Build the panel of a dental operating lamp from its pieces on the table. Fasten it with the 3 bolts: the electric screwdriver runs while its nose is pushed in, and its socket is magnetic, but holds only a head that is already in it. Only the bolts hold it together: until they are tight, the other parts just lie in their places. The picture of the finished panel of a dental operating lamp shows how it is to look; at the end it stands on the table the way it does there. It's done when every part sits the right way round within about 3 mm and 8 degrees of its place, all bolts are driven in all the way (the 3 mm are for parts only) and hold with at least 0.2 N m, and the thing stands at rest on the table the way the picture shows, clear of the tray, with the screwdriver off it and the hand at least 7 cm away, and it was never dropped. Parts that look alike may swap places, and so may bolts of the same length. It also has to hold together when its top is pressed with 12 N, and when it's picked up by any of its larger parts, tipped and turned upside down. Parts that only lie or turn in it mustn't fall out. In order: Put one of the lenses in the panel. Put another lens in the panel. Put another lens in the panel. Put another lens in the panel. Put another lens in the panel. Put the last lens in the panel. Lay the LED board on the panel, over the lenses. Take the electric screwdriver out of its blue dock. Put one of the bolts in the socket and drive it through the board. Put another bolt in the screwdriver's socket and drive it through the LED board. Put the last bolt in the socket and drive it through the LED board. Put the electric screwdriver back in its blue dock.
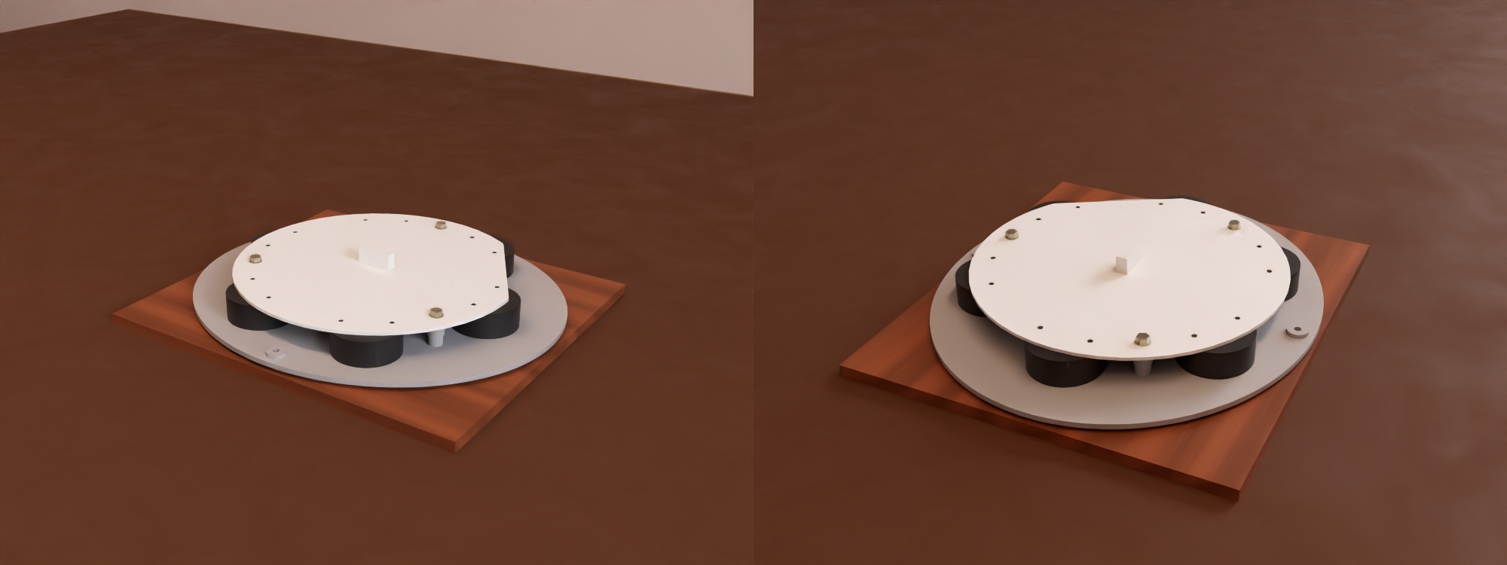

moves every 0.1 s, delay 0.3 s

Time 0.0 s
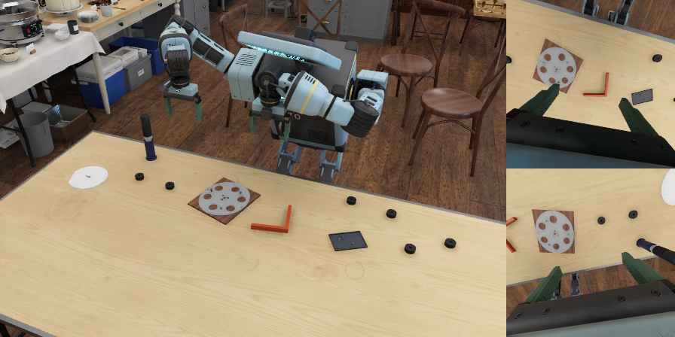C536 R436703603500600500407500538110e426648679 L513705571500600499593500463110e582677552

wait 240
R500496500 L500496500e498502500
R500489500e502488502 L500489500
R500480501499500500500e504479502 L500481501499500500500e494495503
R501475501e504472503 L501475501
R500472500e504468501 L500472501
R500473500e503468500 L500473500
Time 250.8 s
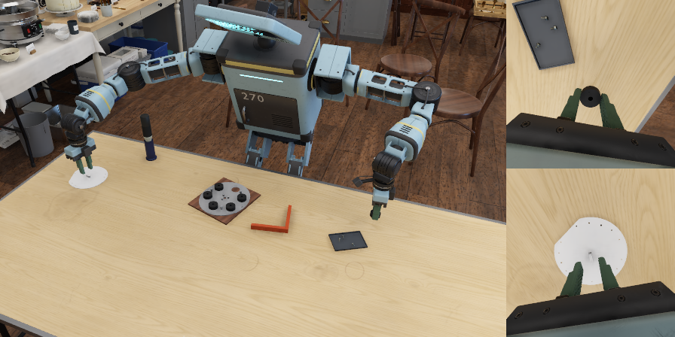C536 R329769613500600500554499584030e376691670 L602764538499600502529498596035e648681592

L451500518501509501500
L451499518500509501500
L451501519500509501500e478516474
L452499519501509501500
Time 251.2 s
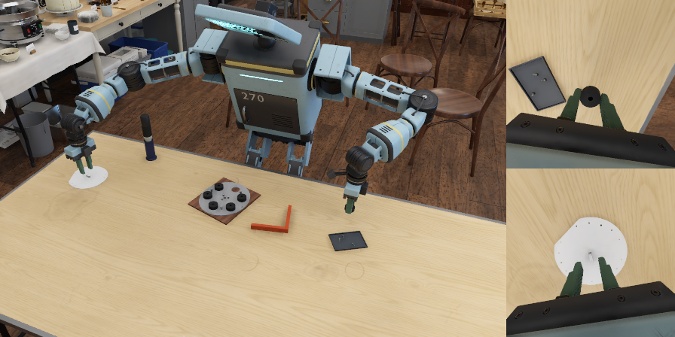C536 R329769613500600500554500584030e376691670 L579764547498600504544497590035e641687582

L451499519501509501500
L451500520501509502500
L450502521501509502500
L451501521500509501500
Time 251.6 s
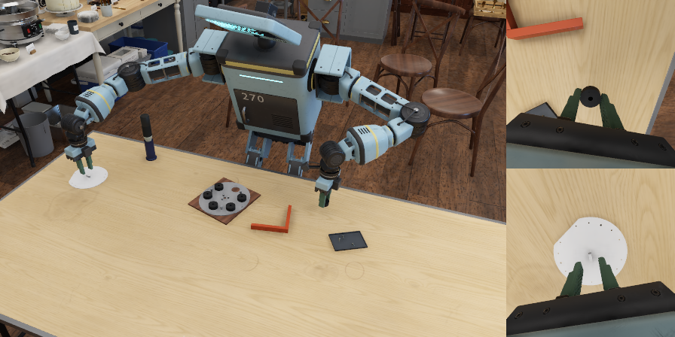C536 R329769613500600500554499584030e376692670 L557764556498600505556497583035e630695571

L451499521500509501500e454514477
L451499520500508501500
L451499519500508501500
L452499519501509502500
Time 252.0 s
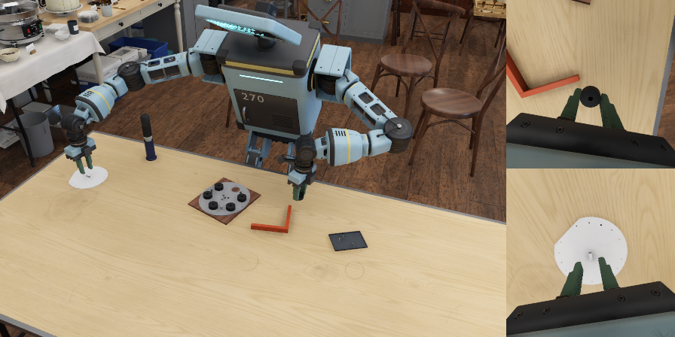C536 R329769613500600500554499584030e376692670 L538765565497600506565498576035e617701563

L452499518501509502500
L452499518500509501500
L452499518500509501500
L453500517500509502500
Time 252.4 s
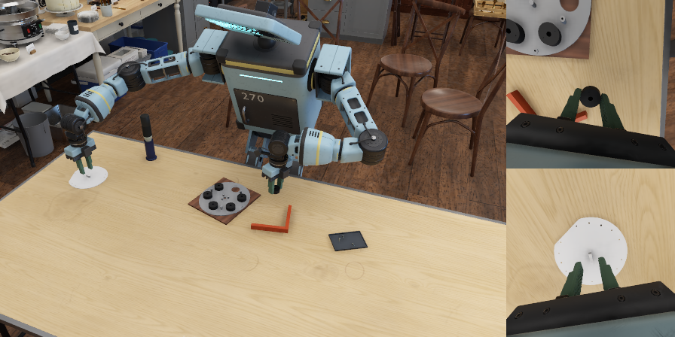C536 R329769613500600500554499584030e376691670 L517764574496600507575498566035e595707556

L456502517500509502500
L465504515500508501500
L474506512500506501500
L481509508500504501500
